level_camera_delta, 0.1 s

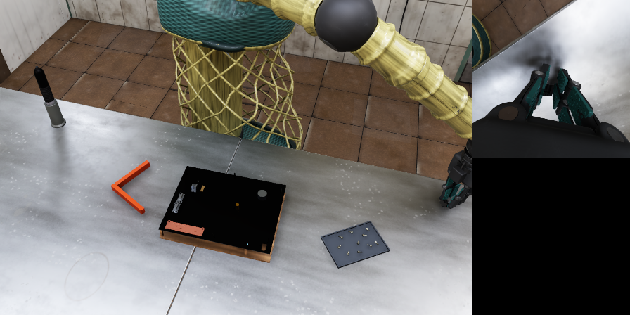R 591 972 769, -1 100 -1, 46 0 -89, 17. Base. Camera 1762, 0 73 69, 100 0 0

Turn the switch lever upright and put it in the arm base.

R499492499505500490483 B500500500
